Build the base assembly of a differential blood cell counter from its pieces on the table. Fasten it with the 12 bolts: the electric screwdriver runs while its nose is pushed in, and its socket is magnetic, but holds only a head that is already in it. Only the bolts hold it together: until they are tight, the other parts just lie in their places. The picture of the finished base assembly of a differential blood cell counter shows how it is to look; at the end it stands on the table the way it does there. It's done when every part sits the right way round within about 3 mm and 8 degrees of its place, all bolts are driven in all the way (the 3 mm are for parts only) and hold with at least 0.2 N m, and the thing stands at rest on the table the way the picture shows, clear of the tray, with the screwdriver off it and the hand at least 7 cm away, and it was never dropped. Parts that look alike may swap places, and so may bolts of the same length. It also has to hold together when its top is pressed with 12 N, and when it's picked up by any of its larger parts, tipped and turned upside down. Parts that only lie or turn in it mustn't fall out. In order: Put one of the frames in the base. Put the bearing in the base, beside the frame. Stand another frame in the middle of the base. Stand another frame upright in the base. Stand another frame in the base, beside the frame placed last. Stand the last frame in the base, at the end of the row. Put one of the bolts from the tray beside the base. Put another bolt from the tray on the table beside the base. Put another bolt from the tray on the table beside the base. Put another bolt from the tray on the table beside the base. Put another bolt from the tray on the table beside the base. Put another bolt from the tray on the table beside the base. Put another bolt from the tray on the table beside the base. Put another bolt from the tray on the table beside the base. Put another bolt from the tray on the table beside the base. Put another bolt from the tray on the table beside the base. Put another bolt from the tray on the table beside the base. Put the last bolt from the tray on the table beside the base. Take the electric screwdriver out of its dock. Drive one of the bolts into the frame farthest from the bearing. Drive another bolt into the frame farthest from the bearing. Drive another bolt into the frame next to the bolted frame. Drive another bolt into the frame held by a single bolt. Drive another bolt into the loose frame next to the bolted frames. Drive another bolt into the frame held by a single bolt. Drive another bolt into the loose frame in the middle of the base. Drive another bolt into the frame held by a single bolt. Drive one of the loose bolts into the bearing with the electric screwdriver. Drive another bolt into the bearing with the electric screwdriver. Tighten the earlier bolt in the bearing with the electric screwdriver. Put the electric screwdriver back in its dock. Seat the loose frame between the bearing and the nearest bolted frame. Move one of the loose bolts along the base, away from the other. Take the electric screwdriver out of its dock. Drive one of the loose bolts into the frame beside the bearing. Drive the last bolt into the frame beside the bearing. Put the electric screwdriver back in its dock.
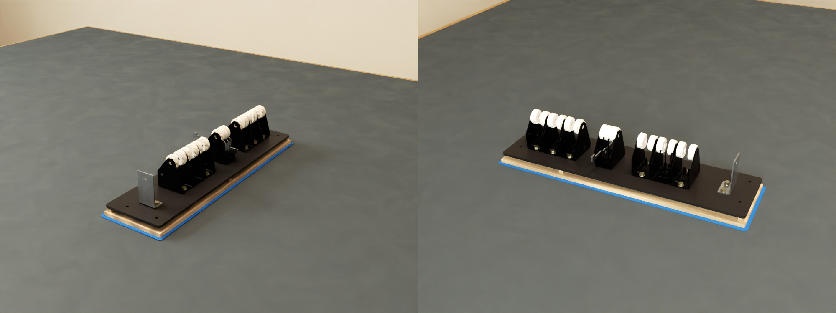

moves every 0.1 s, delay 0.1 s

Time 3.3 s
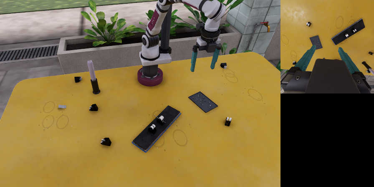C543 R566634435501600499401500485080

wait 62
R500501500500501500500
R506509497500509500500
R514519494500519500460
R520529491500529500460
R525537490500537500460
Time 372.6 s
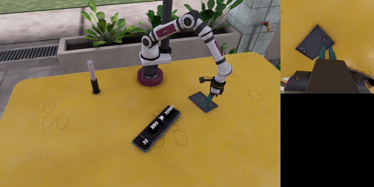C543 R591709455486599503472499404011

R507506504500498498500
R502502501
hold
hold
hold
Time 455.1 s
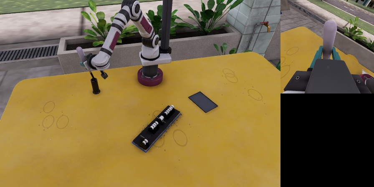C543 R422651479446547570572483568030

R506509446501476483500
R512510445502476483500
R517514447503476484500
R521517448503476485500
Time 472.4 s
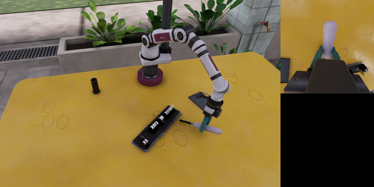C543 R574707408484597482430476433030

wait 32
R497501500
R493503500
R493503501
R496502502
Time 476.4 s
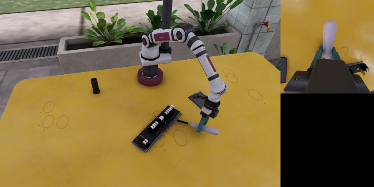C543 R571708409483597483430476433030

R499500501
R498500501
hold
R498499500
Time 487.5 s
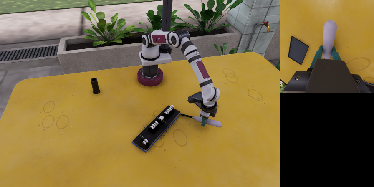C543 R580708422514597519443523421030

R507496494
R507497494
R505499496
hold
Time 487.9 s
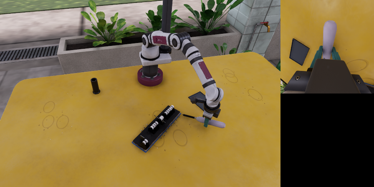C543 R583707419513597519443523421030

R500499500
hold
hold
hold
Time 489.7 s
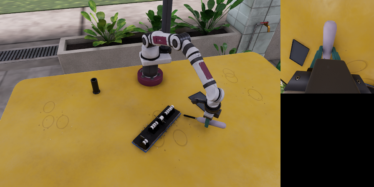C543 R583707419514597519443523421030

hold
hold
hold
hold
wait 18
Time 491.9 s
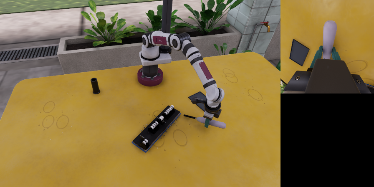C543 R583707419514597519443523421030

hold
hold
hold
hold
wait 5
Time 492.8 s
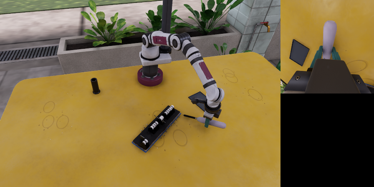C543 R583707419514597519443523421030

hold
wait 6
R500496500
R500491500
R500486500
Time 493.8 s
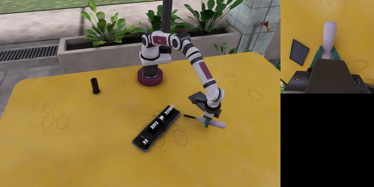C543 R583706419514597519443523421030

R500483501
R497485498500503502500
R493488492501508505500
R487493488501514509500
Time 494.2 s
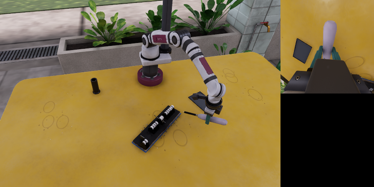C543 R583700419513598518441522422030

R481498486500519513500
R477501485499522515500
R475502486498522516500
R473501488498522516500
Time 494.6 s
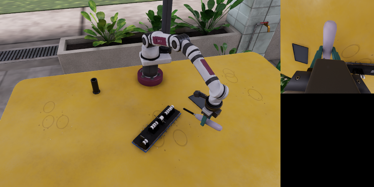C543 R573699412498599517417508445030

R471499491497522515500
R470497493496522515500
R469494495495521516500
R467492497494521516500
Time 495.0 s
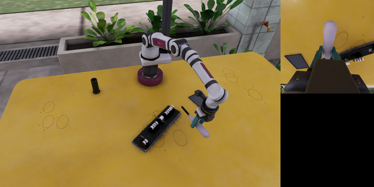C543 R562698409483597516405488472030

R467490498494522516500
R468488501493521515500
R469487504492520515500
R470485506492520516500
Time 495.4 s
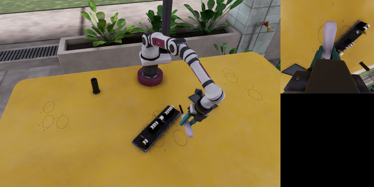C543 R546694408464592515408463510030

R473483508491521516500
R475481512490520516500
R477480514490519516500
R479478516489519516500
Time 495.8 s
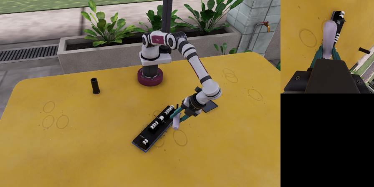C543 R534686412448584515427447543030

R482477518488519516500
R485477519488518516500
R488477520487518516500
R490478522487517516500
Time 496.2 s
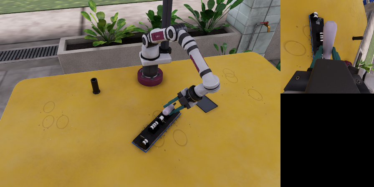C543 R526678418436575517452444568030

R493480524486516516500
R497482525485516516500
R500483526485515516500
R503485527484514517500
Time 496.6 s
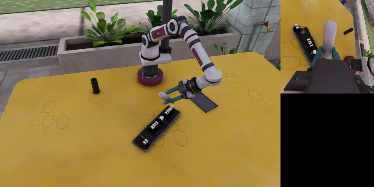C543 R523669428424562518484455588030

R506487527484514517500
R509490528483513516500
R510492529483512516500
R510499527484510515500
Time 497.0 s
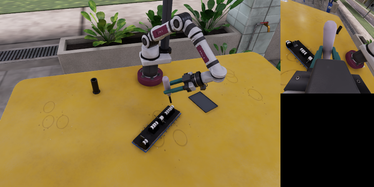C543 R525663440414547521512479597030

R509510522487508513500
R507517514492505508500
R505519506496503503500
R502518501
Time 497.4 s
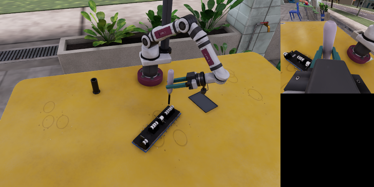C543 R529667449409534523525502597030

R501514499
R500510499
R501508499
R501505499
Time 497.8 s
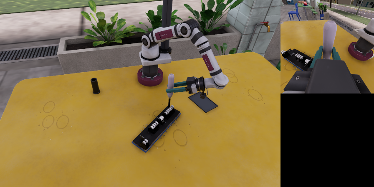C543 R529673449409535524526503596030

hold
hold
hold
hold
hold
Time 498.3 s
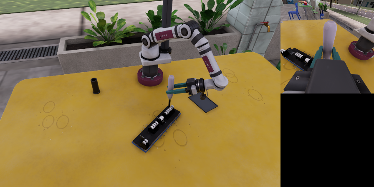C543 R530674449409535524526503597030

hold
hold
hold
hold
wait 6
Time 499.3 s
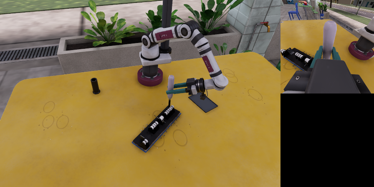C543 R530674449409535524526503597030

hold
hold
hold
hold
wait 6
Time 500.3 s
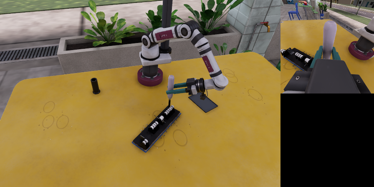C543 R530674449409535524526503597030

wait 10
R500500500
R501502498
R502503498
R501502499
R500501500
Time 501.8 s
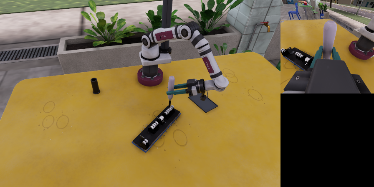C543 R530675448409535524526503596030

hold
R501500500
R501500500
R500501500
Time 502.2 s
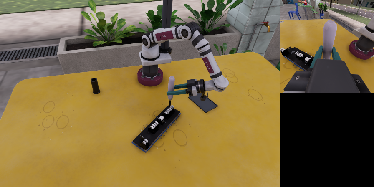C543 R530675448409535524526503597030

hold
hold
R500501500
hold
R500501501
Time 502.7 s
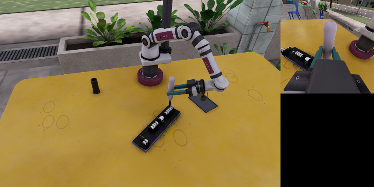C543 R530676448409535524526503596030

hold
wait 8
R500500500
hold
R500500501
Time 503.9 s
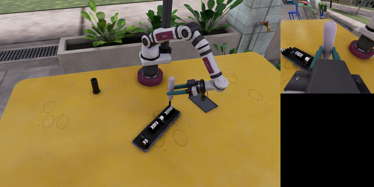C543 R530675449409535523526503596030

hold
R499500500
hold
R499501499
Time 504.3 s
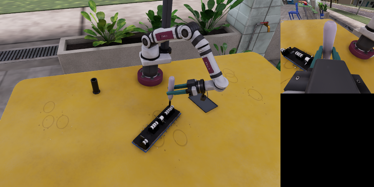C543 R530675449409535523526503597030

hold
R500500499
R501500499
R502501500
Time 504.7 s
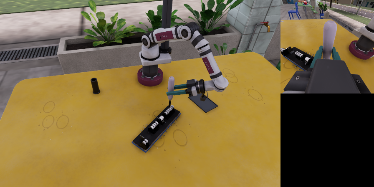C543 R530675448409535524526502597030

hold
R501501501
R500500501
hold
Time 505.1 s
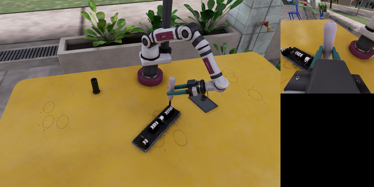C543 R530676449409534523526503597030

R499500500
R499501499
hold
R500501499
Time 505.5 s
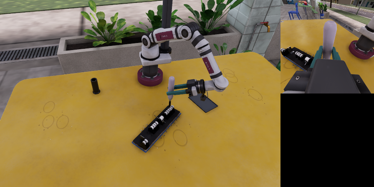C543 R530675448409535524526503597030

R500501499
hold
hold
hold
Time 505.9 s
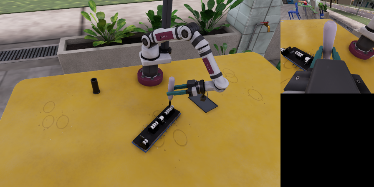C543 R530676448409535524526502597030

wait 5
R501500500
R501499500
R501499500
R501500501
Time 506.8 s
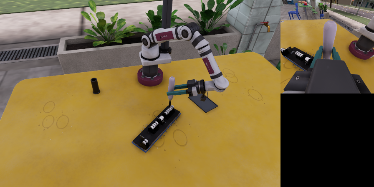C543 R530675448409534524526503597030

R500500501
R499500501
R498501500
R498501499
